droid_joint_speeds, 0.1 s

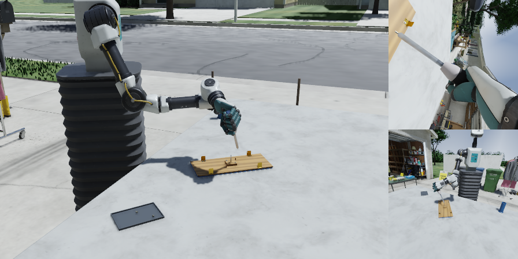R joints 17 13 77 -50 -72 9, 468 -493 188, -32 -77 -55, 92 -40 2, 0, tips 35 64 102, 20 38 67, 5 35 68, -9 32 63, -23 34 57. Torso joints 430. Base. Camera 245 -1767 692, 8 93 -35, 100 -9 -1

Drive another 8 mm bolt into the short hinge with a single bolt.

[0.13, -0.07, -0.37, -0.44, 0.59, -0.08, 1.00, 0.000, 0.000, 0.000, 0.000, 0.000, 0.000, 0.000, 0.000, 0.000, 0.000, 0.000, 0.000, 0.000, 0.000, 0.000, 0.000, 0.000, 0.000, 0.00]
